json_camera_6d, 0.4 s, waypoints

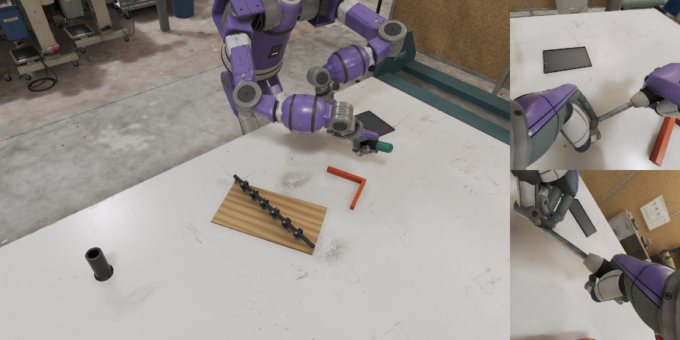R 372 -35 1192, 21 87 44, 80 -41 44, 0, tips 35 64 103, 20 38 68, 6 36 67, -9 35 60. L 287 -118 1278, -12 99 5, -79 -6 -62, 0, tips 17 -41 106, 19 -54 108, 7 -45 63, -10 -43 56. Base. Camera 1596, 1 -72 -69
{"right": {"position": [0.372, -0.035, 1.192], "rotation": [-0.564, -0.258, 0.785, 0.798, -0.415, 0.437], "gripper": 0.000, "thumb": [0.035, 0.064, 0.103], "index": [0.020, 0.038, 0.068], "middle": [0.006, 0.036, 0.067], "ring": [-0.009, 0.035, 0.060]}, "left": {"position": [0.287, -0.118, 1.278], "rotation": [0.607, 0.110, -0.787, -0.786, -0.061, -0.615], "gripper": 0.000, "thumb": [0.017, -0.041, 0.106], "index": [0.019, -0.054, 0.108], "middle": [0.007, -0.045, 0.063], "ring": [-0.010, -0.043, 0.056]}, "base": [0.000, 0.000, 0.000]}

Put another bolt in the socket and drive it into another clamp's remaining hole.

{"right": {"position": [0.371, -0.036, 1.196], "rotation": [-0.562, -0.248, 0.789, 0.798, -0.413, 0.439], "gripper": 0.000, "thumb": [0.034, 0.064, 0.102], "index": [0.022, 0.046, 0.057], "middle": [0.005, 0.044, 0.060], "ring": [-0.010, 0.045, 0.053]}, "left": {"position": [0.286, -0.118, 1.281], "rotation": [0.610, 0.124, -0.782, -0.783, -0.057, -0.620], "gripper": 0.000, "thumb": [0.018, -0.045, 0.104], "index": [0.020, -0.049, 0.105], "middle": [0.007, -0.045, 0.064], "ring": [-0.010, -0.043, 0.056]}, "base": [0.000, 0.000, 0.000]}
